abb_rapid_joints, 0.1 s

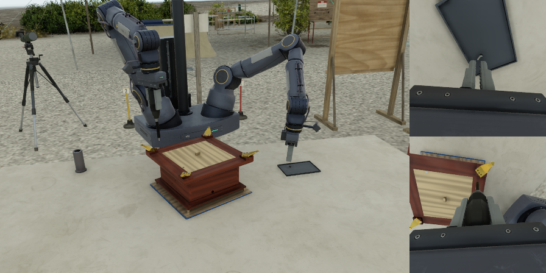R joints -6 -2 -5 108 -19 75 78, 352 -277 320, 1 3 -100, -95 -31 -2, 31. L joints 28 52 29 94 -53 51 -104, 496 234 43, -3 -8 -100, 71 -71 4, 7. Torso joints 514. Base. Camera 1470 -656 659, -83 42 -37, 47 88 -3
T_ROB_R: MoveAbsJ [-5.9,-1.8,-4.8,107.7,-19.3,75.1,78.2], vmax, fine, tool0;
T_ROB_R: g_MoveTo 31.4;
T_ROB_L: MoveAbsJ [28.1,52.2,29.4,93.8,-53.1,51.0,-104.5], vmax, fine, tool0;
T_ROB_L: g_MoveTo 7.0;
Set_torso [514.4];
Set_base [0.0,0.0,0.0];

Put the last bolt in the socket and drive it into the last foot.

T_ROB_R: MoveAbsJ [-4.9,-2.5,-5.7,108.7,-21.0,74.4,76.9], vmax, fine, tool0;
T_ROB_R: g_MoveTo 21.4;
T_ROB_L: MoveAbsJ [27.8,53.2,31.0,94.9,-58.9,52.6,-116.3], vmax, fine, tool0;
T_ROB_L: g_MoveTo 10.0;
